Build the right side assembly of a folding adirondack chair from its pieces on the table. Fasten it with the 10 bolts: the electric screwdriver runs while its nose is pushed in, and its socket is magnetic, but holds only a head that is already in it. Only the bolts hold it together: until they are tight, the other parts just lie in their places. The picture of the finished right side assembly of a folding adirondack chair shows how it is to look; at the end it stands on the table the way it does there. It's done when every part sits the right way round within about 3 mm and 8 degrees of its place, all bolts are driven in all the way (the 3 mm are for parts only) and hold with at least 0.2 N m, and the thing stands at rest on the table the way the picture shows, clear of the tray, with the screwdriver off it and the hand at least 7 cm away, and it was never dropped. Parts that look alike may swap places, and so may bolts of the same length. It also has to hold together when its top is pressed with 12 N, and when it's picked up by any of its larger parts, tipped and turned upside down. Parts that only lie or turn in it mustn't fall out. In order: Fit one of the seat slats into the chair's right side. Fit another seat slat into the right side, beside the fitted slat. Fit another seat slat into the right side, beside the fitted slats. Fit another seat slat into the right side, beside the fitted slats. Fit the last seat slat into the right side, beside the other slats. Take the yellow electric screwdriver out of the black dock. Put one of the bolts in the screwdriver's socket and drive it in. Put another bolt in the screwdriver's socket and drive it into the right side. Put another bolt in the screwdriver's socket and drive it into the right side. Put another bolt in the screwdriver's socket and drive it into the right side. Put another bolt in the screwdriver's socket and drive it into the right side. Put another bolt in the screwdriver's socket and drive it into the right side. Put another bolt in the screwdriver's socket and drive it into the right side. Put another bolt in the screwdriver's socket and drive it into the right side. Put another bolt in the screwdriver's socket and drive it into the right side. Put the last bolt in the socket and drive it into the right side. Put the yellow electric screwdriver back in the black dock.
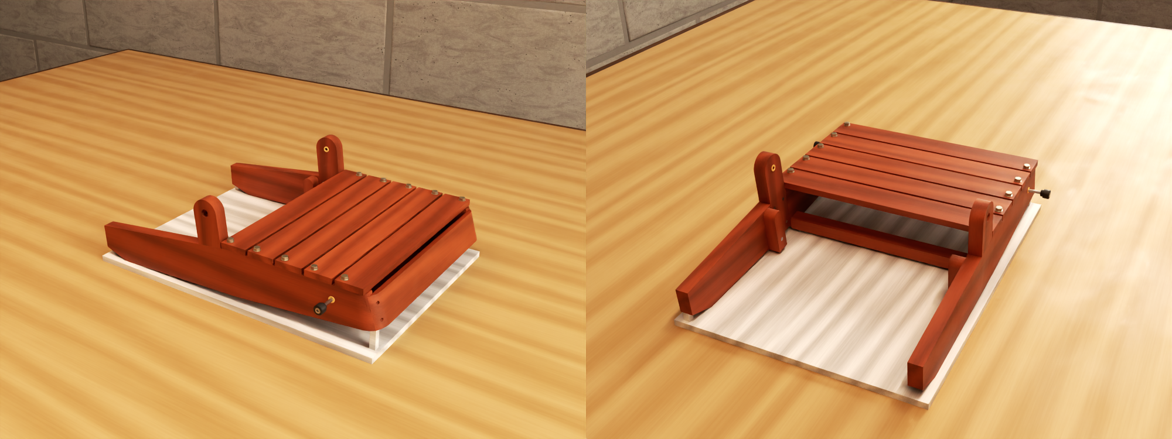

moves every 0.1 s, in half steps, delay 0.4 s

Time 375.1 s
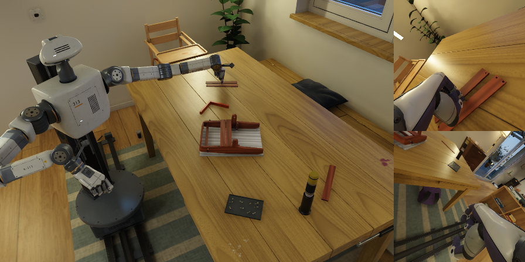C539 R385733446501600499593499464024t517519606i517574607m507543575r490540566l479539559e283692429 L524755692500600500473500404000t521456580i517453624m506456574r490460566l478461560e434711655

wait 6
L500502500
L500506500
L500508500
hold
L500502500
hold
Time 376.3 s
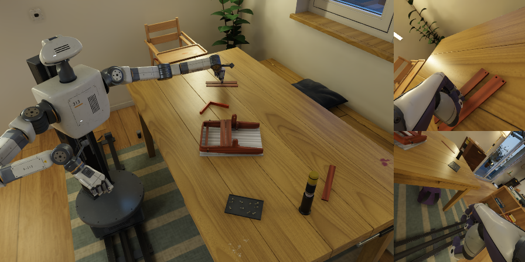C539 R385733446501600499593499464024t517519606i517574607m507543575r490540566l479539559e283692429 L524756692500600500472500404000t521456580i517453624m506456574r490460566l478461560e434712655

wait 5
L500502500
L500504500
L500506500
hold
hold
